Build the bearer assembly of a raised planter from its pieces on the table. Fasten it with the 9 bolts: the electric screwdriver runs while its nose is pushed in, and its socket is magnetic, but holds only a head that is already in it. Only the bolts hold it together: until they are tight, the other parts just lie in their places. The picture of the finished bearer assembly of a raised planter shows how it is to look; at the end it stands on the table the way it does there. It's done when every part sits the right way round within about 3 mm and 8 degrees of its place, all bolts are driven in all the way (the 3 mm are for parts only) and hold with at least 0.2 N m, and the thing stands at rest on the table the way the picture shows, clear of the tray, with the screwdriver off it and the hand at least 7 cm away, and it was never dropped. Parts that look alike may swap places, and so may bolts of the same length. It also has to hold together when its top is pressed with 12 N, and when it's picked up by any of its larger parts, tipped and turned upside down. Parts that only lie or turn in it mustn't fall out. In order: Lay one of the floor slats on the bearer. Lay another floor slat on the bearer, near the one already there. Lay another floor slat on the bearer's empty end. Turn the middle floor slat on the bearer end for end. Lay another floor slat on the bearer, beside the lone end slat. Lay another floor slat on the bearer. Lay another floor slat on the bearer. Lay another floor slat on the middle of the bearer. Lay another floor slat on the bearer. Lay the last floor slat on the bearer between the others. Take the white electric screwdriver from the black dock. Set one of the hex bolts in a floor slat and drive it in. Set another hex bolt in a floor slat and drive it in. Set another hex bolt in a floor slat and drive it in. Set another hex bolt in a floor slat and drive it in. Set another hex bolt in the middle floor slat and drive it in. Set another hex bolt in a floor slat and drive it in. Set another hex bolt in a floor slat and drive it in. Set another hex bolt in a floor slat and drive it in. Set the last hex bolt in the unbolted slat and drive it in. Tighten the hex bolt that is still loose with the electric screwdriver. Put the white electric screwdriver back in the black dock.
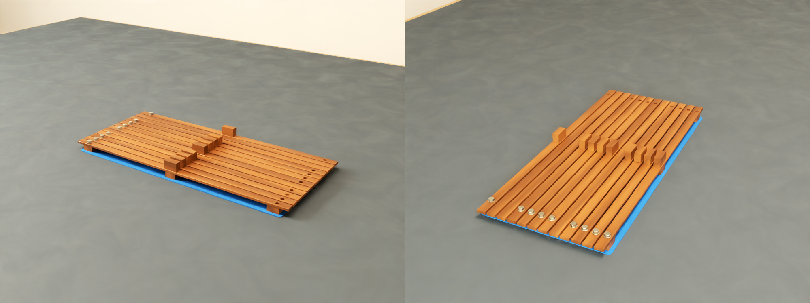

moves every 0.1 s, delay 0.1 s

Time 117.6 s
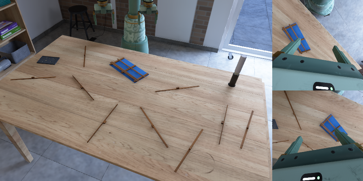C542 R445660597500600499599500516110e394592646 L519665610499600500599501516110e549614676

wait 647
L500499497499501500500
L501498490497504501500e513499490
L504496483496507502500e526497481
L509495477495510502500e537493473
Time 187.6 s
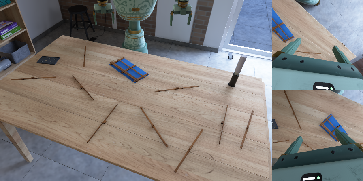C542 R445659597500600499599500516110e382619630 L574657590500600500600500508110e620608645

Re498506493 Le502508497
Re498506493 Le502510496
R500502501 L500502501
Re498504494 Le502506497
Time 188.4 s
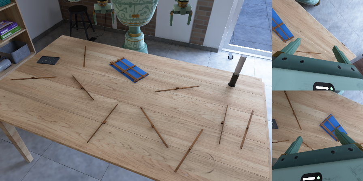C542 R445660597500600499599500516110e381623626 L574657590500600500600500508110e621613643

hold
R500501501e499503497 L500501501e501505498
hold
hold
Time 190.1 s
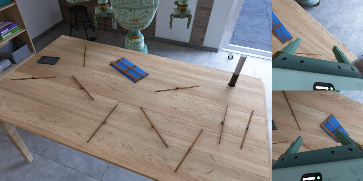C542 R445668596500600500599500516110e379624624 L574665590500600501600500508110e622619642

R500531500e495521493 L500530500e506525496
R499535501501500500500e494526490 L500535501e507532494
R499534499e494528488 L500535499e508533493
R500535500e493531486 L500536500e509534491
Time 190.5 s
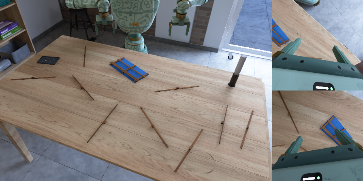C542 R445682596500600501599500516110e378634623 L574680590500600501600500508110e623631642

R500536501e492532484 L500536501e511535490
R500535501e491532482 L500534501e512535489
R499532501e490531481 L500532501e514533487
R499528501e490529479 L500529501e515530487
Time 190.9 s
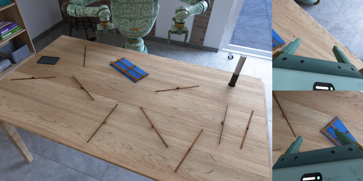C542 R445697596499600501599501516110e378646622 L574695590500600501600500508110e624645641

R499524501e490525479 L500525501e515527486
R499520501499500499500e490521479 L500520501e515523486
R499515501e490516480 L500514501e514518487
R500509501e491510481 L500508501e513512488
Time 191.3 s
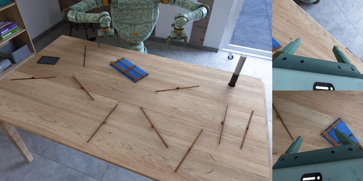C542 R445707596499600500599501516110e377654619 L573704590500600501600500508110e626654639

Re493504484 L501502501e511505490
R499499501e494501488 Le509501493
Re495500492 L500499501e507500495
hold
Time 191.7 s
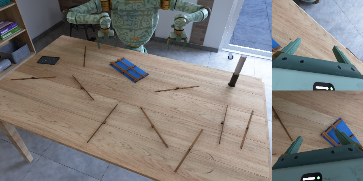C542 R445707597500600500599500517110e375655616 L574704590500600501600500508110e628655637

R500500500500500500500 L500500500500500500500
hold
L500501501
hold
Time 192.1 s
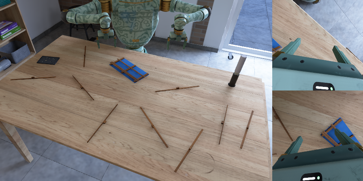C542 R445707597500600500599500516110e375655616 L574704590500600501600500508110e628655637

hold
R500500501
hold
hold
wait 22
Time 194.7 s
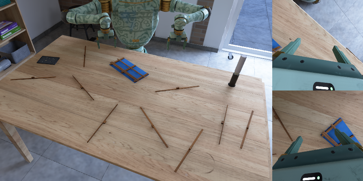C542 R445707597500600500599500516110e375655616 L574704590500600501600500508110e628655637

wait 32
R499500500500501500496
R494501495500504500500
R489503489500508500489
R482505483500513500500
R477507478500516500493
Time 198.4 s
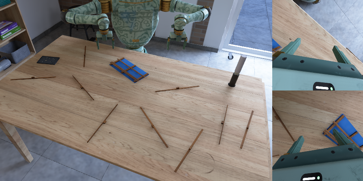C542 R439709591500600500600500502092e373655619 L574704590500600501600500508110e628655637

R475508475499518500500
R475507475499518500493
R474507475499518500500
R474507475500518500493
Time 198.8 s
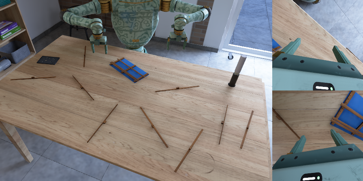C542 R428712580500600500597499475078e370656623 L574704590500600501600500508110e628655637

R474507475500519501500
R474507475499519501493
R475507475499518500500
R474507475499518500492
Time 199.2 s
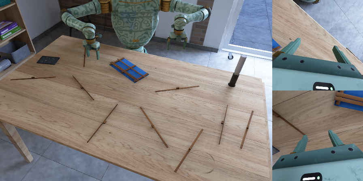C542 R419715570500600500588500453071e370657624 L574704590500600501600500508110e628655637

R474507475499518500500
R474507475499519500493
R475506475500519501500
R475507475500518501493
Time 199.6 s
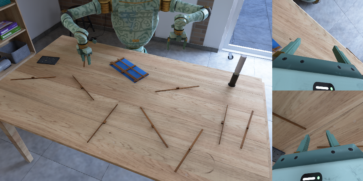C542 R408718559500600500572500430056e372658621 L574704590500600501600500508110e628655637

R475507475499518500500
R474508475499518500493
R474507475499519501500
R475507475499518501493
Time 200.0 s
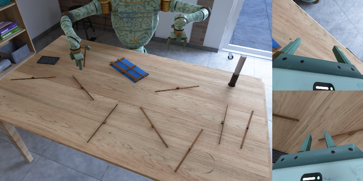C542 R397722548500600500550500413042e375660617 L574704590500600501600500508110e628655637

R476506475499518500500
R477506476499517500497
R482505481499513501500
R488503487499509501500
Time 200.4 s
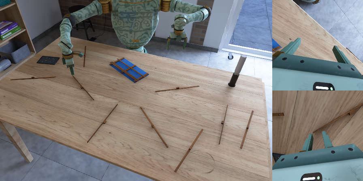C542 R387725538500600500528500404032e381661610 L574704590500600501600500508110e628655637

R494500493499505500500
hold
hold
hold
hold
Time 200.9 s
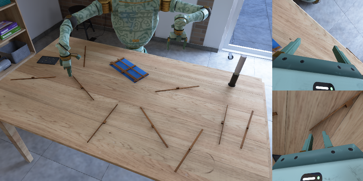C542 R386725537500600499524499403032e382661609 L574704590500600501600500508110e628655637

R500500500
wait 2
B499498502
B497492509
B495484519
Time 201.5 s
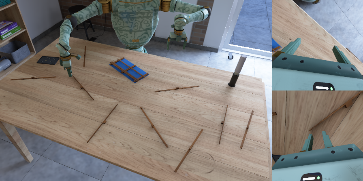C542 R386725536500600499525499403032e382662608 L574705591499600501600501509110e627655639

B492475529
L499499501 B489466538
B487459546
B485455552
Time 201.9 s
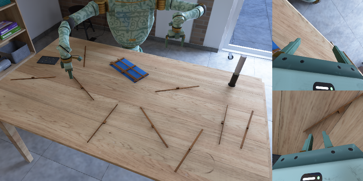C542 R390725528500600499535499406032e378662599 L570704603499600501598500520110e618655657

B485452555
B485450556
B485451555
B485454553
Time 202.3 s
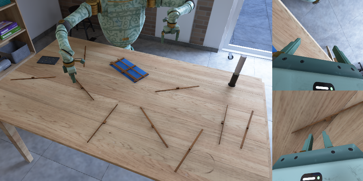C542 R397725517500600499550499414032e373662585 L562704621499600500593500535110e602655681

B486459547
B488465540
B491473531
B494482521
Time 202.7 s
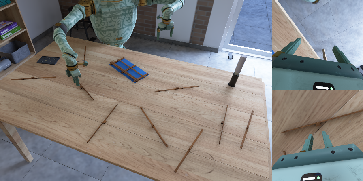C542 R403725510500600499560499420032e372662575 L555704633500600500589500547110e587655698

B497491510
hold
hold
hold
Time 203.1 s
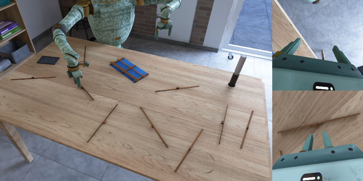C542 R405725509500600499562499421032e372662573 L554704635499600500588500548110e584655700

hold
hold
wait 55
R500500501
R502504504
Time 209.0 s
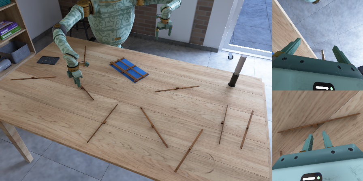C542 R405725509500600499562499421032e372662573 L554704635499600500588500548110e584655700

R504509507500501500500
R505512507
R504512506
R503512504
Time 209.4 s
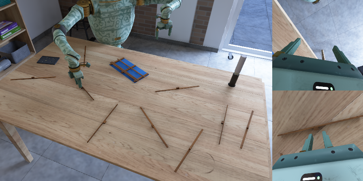C542 R406730511500600499561499421032e371663574 L554704635499600500588500548110e584655700

R501511502
R501508502
R503504503
R505501504
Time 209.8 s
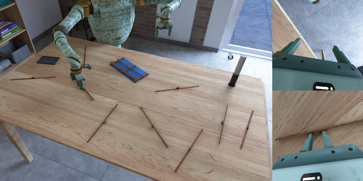C542 R407733512500600499561499421032e371665574 L554704635499600500588500548110e584655700

R505500504
R505499504
R505499504
R505499504
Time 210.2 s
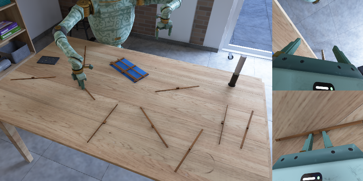C542 R409733514500600499561499421032e371665574 L554704635499600500588500548110e584655700

R505500504
R503500503
hold
hold
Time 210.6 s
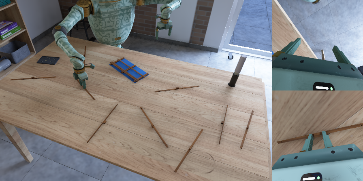C542 R411734515500600499561499421032e371665574 L554704635499600500588500548110e584655700

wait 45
R499500500500500500468
hold
hold
hold
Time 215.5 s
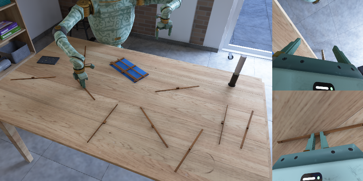C542 R411734515500600499561499421017e371665574 L554704635499600500588500548110e584655700

R500500501
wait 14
R500498500
R500492500
R501484501
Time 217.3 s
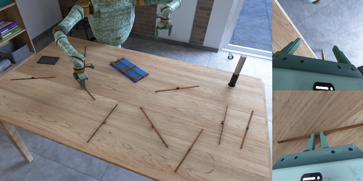C542 R411733515500600499561500421017e371665574 L554704635499600500588500548110e584655700

R505478504500498500500
R512478508500494500500
R522485513500489500500
R531494519501485500500
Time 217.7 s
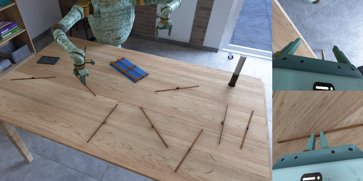C542 R414725517500600499566499424017e370662574 L554704635499600500588500548110e584655700

R535498522501482500500
R536499522500482500500
R535498522500482500500
R536499522500482500500
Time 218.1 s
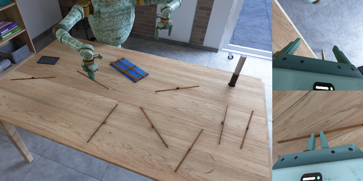C542 R429724526500600499583499444017e374662572 L554704635499600500588500548110e584655700

R536499522500482500500
R536500522501482500500
R535499521501482500500
R535499521500483499500
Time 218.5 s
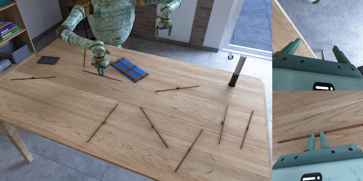C542 R444724536500600500595500468017e382664570 L554704635499600500588500548110e584655700

R536499522500483499500
R536500522500482500500
R536500522500482500500
R535500522500483500500
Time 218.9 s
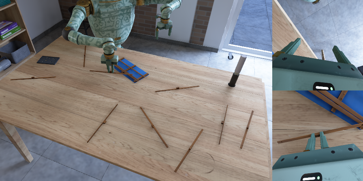C542 R462724546500600500600500497017e393665569 L554704635499600500588500548110e584655700

R533499520500484499500
R530498517500485499500
R523498513500489500500
R514498509500491500500
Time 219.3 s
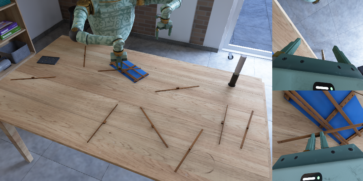C542 R474724553500600500598500518017e403666568 L554704635499600500588500548110e584655700

R506499505500486499500
R501499502500477499500
R500500501500466500500
R500500501500458501500
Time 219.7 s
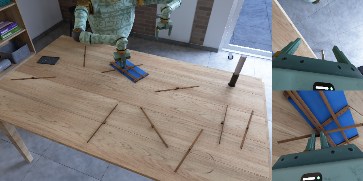C542 R476724554501600500590499543017e404667569 L554704635499600500588500548110e584655700

R500500501500454501500
R499499500500454500500
R499499500500454500500
R499499500499453500500
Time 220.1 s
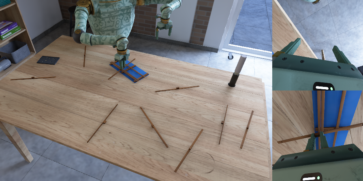C542 R476724555500600500544500590017e405671570 L554704635499600500588500548110e584655700

R500500500499453500500
R500500501500453500500
R500499500500453500500
R500500501500455500500
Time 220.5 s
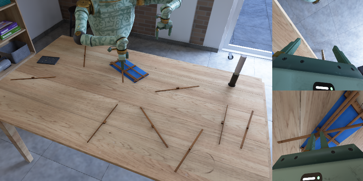C542 R476724554500600500476500597017e405674570 L554704635499600500588500548110e584655700

R500499500500464500500
R500499501500475500500
R499499501500487500500
R499500500500495500500
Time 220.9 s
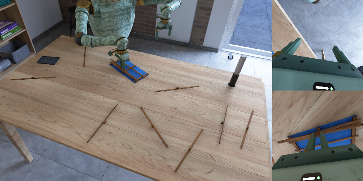C542 R476724554500600500434500575017e406676571 L554704635499600500588500548110e584655700

hold
hold
R500499501
hold
hold
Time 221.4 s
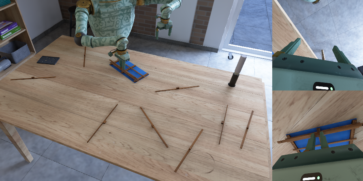C542 R476724554500600500433500574017e406676571 L554704635499600500588500548110e584655700

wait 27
R500501500
R498505501
R497510502
R497513502
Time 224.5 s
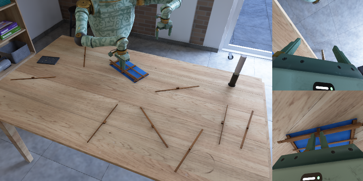C542 R475726555500600500433500574017e405677571 L554704635499600500588500548110e584655700

R498513501500499501500
R499509501
R499506501500500500500
R499504500
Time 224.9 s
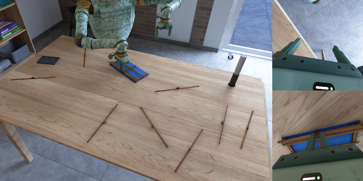C542 R475730555499600500432499574017e405679572 L554704635499600500588500548110e584655700

R500502500
R500501500
R500501500
hold
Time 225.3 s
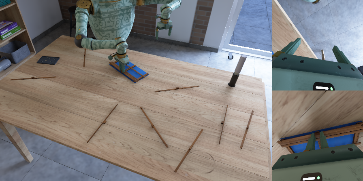C542 R475731555499600500432499574017e405680573 L554704635499600500588500548110e584655700

R500500501
hold
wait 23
R500500501500500500514
R500500501500500500510
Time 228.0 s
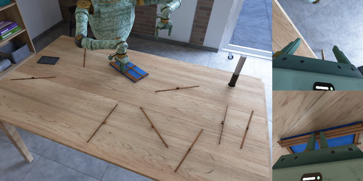C542 R475731555499600500433499574017e405680573 L554704635499600500588500548110e584655700

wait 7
R500499500
hold
hold
hold
